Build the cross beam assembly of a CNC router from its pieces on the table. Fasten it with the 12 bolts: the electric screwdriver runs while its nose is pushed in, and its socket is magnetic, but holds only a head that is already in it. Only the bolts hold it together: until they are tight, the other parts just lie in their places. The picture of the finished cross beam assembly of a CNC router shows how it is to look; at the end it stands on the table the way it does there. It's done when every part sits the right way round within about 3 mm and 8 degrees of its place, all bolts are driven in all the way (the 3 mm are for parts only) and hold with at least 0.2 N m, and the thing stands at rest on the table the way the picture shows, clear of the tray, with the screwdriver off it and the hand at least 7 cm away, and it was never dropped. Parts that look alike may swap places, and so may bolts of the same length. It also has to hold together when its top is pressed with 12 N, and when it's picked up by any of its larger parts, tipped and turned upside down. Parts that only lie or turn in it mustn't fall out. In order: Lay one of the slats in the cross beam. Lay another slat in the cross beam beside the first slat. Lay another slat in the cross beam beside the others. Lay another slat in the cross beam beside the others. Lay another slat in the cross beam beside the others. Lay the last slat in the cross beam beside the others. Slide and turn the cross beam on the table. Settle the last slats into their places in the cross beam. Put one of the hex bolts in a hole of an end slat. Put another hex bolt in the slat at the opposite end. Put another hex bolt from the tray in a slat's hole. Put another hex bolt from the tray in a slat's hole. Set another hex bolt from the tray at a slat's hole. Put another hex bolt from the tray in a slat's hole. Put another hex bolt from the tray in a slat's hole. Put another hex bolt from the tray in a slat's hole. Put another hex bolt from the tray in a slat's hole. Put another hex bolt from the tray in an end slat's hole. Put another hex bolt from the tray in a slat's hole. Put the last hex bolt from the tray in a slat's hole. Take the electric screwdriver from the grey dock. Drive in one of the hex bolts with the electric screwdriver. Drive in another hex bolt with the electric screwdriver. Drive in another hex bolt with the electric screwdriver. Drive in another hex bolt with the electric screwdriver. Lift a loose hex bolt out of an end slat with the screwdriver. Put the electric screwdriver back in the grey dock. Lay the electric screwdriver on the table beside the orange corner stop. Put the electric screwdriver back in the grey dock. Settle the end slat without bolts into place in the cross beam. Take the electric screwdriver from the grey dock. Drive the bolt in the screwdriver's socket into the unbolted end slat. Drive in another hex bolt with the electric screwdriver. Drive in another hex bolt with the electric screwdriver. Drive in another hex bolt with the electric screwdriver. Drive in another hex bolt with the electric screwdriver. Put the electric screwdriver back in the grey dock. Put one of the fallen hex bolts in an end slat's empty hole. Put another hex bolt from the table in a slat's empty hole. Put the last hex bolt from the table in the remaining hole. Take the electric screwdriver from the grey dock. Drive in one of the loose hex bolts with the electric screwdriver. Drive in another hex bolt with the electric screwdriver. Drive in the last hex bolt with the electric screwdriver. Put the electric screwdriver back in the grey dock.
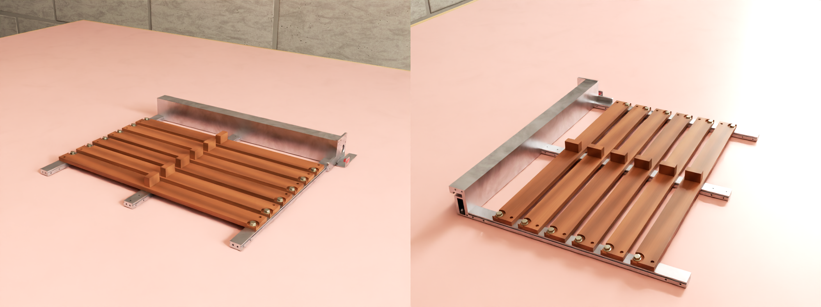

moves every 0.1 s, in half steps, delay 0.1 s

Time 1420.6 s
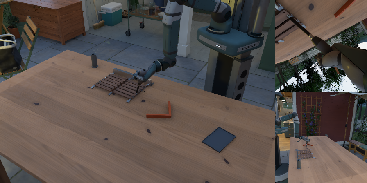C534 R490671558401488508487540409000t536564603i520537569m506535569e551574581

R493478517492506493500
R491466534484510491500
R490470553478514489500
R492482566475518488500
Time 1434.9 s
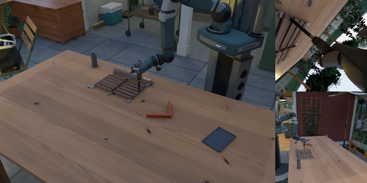C534 R487675580405510530471509405000t536564603i520537568m505535569e546574593

hold
R498506501
hold
hold
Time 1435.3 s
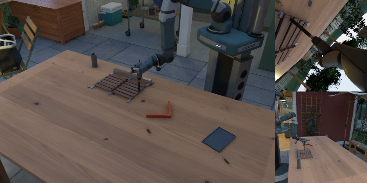C534 R487675580405510530471509405000t536564603i520537568m506535569e546574593

R501506502
hold
hold
Rm500509489
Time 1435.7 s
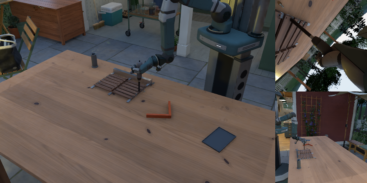C534 R487675580405510530471509405000t536564603i520537568m506535569e546574593

hold
hold
hold
hold
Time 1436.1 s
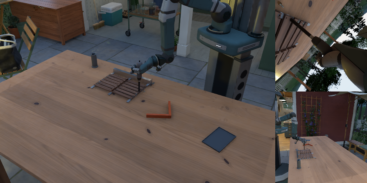C534 R487675580405510530471509405000t536564603i520537568m505535569e546574593

hold
R500506500
hold
Rm501509489
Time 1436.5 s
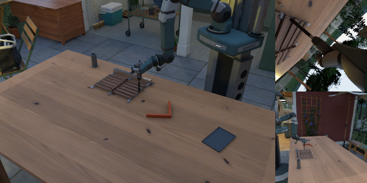C534 R487675580405510530471509405000t536564603i520537568m505535569e546575592

hold
hold
hold
hold
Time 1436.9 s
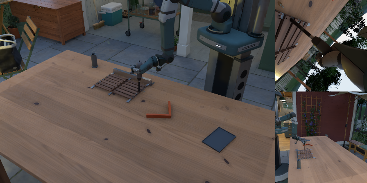C534 R487675580405510530471509405000t536564603i520537568m505535569e546575592

R499506503
hold
hold
R500504500
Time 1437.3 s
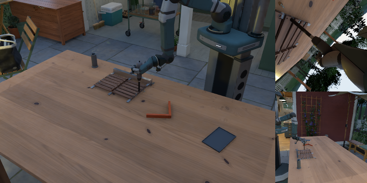C534 R487676581405510530471509405000t536564603i520537568m505535569e546575592

hold
hold
Rt499501499
Rm501508488
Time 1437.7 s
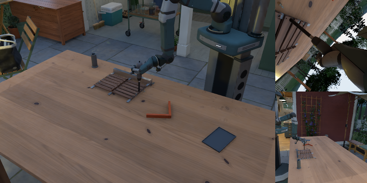C534 R487675580405510530471509405000t536564603i520537569m505536569e546575592

hold
hold
hold
R499502503
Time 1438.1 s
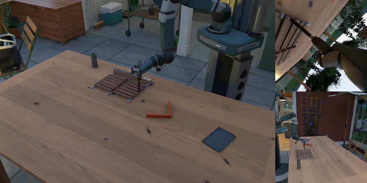C534 R487676580405510530471509405000t535564603i520537569m506536569e546575592

R500500500501500502500
R505498484512494505500
R513496466524488510500
R517496457528486514500
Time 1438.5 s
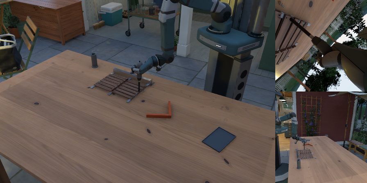C534 R487675579405508529472512405000t535564603i520537569m506536569e546574592

R518498454530484513500
R519502456530484513500
R522504456528484514500
R522506461525486514500
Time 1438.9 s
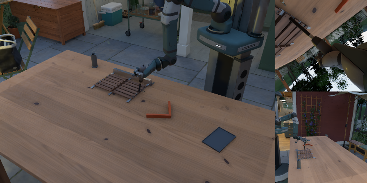C534 R491673569402494518481530407000t535564603i520537568m506536569e548575586

R520504466522488511500
R513500482513492507500
R505494493
R497486504495502498500
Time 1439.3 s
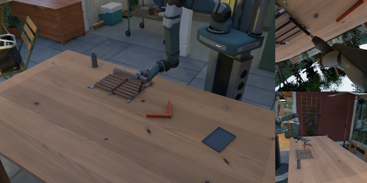C534 R495674562402484508485543411000t535564603i520537568m506536569e550577581

R492480511491504496500m500508488
R494484510494504497500
hold
R498498501499500498500
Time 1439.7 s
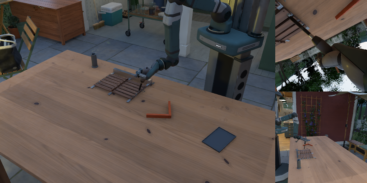C534 R494671564402486511484540410000t535564603i520537568m506536569e550574583

hold
hold
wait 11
Ri501507488m500508488
hold
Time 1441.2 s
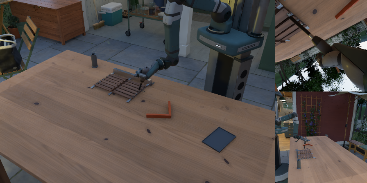C534 R494671564402486511484540410000t535564603i520537568m506536569e550574583

hold
Ri500508489
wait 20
Ri500508490m500508489
hold
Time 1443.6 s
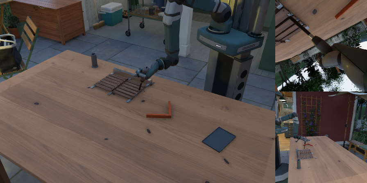C534 R494671564402486511484540410000t535564603i520537568m505535569e550574583

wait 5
Ri501508489
hold
hold
R500492500
R499474503499500498500
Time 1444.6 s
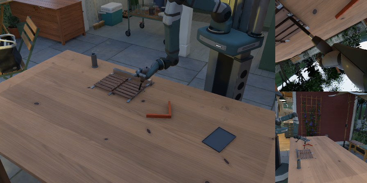C534 R494671564402486511484540410000t535564603i520537568m505536569e550574583

R495452507496502497500
R483434518494506497500
R466430534493512495500m501508489
R445452554490516494500
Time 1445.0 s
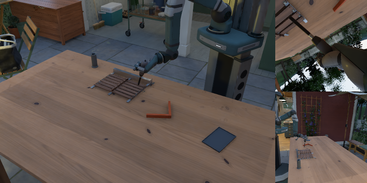C534 R491660567402488515482537409000t535564603i520537568m505536569e553565586

R432476568487520493500
R428492577487522493500
R431496583486522494500
R436496587486522494500
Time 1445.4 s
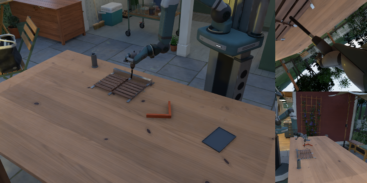C534 R477655582405494530470530410000t535564603i520537568m506536569e553559596

R438496588486522496500
R444498589486522496500
R446502593486522496500
R448502594486520496500
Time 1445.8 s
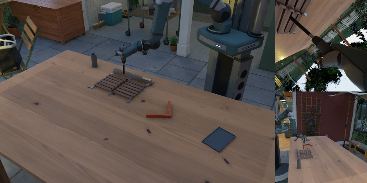C534 R464655602411500545456521413000t535564603i520537568m506536569e550560606

R450502593485520497500
R454502595486520499500
R459500597487520498500m500509489
R462500598490518499500
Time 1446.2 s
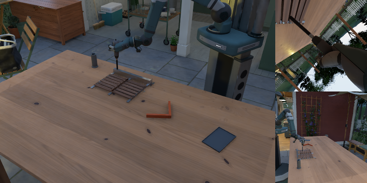C534 R453656623418506558443513419000t535564603i520537568m506536569e547563616

R465508596492518498500
R470524584493516499500
R477538567496512500500
R487550539
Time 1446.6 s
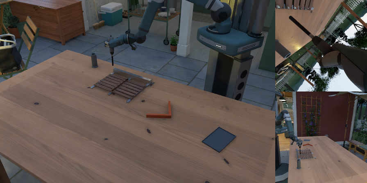C534 R446659642426509567434509425000t535564603i520537568m506536569e544568625

R497550515499502498500
R502542504
R502528499m500508489
R501514497
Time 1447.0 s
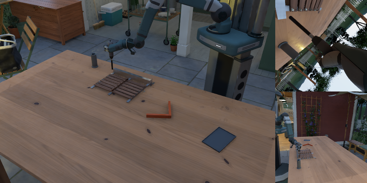C534 R445669646427510568432509427000t535564603i520537568m506536569e540577627

hold
hold
hold
Ri500508490
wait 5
Ri500508489
hold
hold
R502500487498498501500
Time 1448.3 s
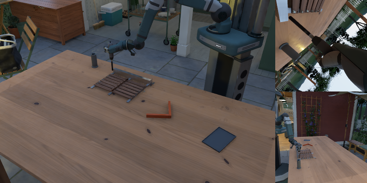C534 R445670646427510568433509427000t535564603i520537568m505536569e540579627

R503502471498496501500
R503504460500494500500i501508489
R504506457501492502500
R503508467
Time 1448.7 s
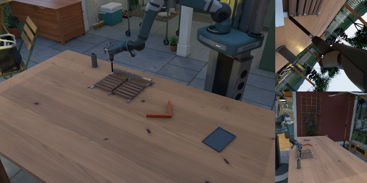C534 R446671639425509565435509424000t535564603i520537568m505536569e539580624

R502510478500496500500
R501508488
hold
hold
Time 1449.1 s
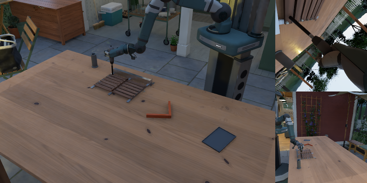C534 R446673636423508564437508423000t535564603i520537568m505536569e539581623

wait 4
R500500500
hold
R502502499
hold
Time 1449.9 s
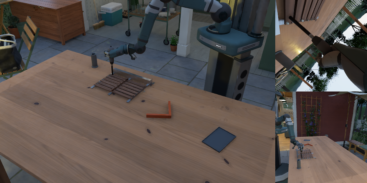C534 R446673635423508564437508423000t535564603i520537568m505536569e539581623

hold
R502500499
hold
hold
R500500500
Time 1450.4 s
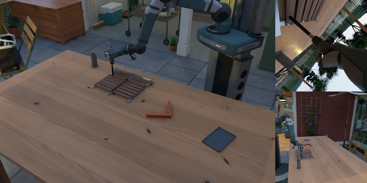C534 R446674635423508564437508423000t535564603i520537568m505536569e538582623

R500502500
hold
hold
R499502498
R499504498
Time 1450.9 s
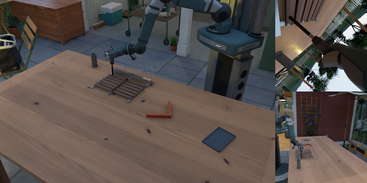C534 R446674635423508564437508423000t535564603i520537568m505536569e538582623

hold
R500498500
hold
hold
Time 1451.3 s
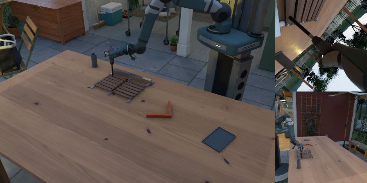C534 R446674635423509564437509423000t535564603i520537568m505536569e538582623

hold
hold
hold
hold
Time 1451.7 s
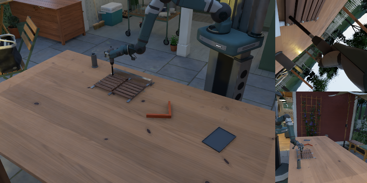C534 R446674635423508564437508423000t535564603i520537568m505536569e538582623

hold
R501490506
R500476516500502500500m501508489
R500476530500506500500
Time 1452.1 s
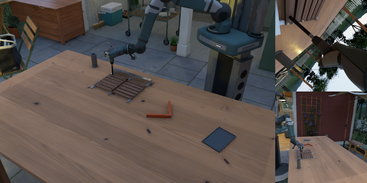C534 R446673636424508564437509423000t535564603i520537568m505536569e539581623

R501486540497506499500
R501494540497506499500
R502496533500506500500
R503498519
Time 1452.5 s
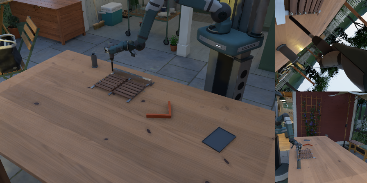C534 R446670644427508567433508426000t535564603i520537568m506536569e540579626

hold
Rm500508489
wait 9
Ri500508489
hold
hold
Rm500508489
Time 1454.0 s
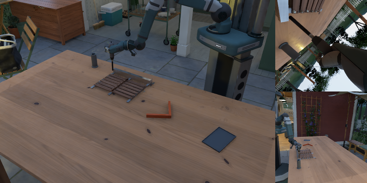C534 R446670646427508568432508427000t535564603i520537568m505536569e540579627

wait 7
R494502489499498498500
R488504474499496498500
R488508470499494498500
R491510475
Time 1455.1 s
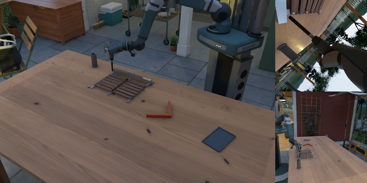C534 R445671642426508567434509425000t535564603i520537568m505536569e539580626

R497510486
R499508494
hold
R499504498
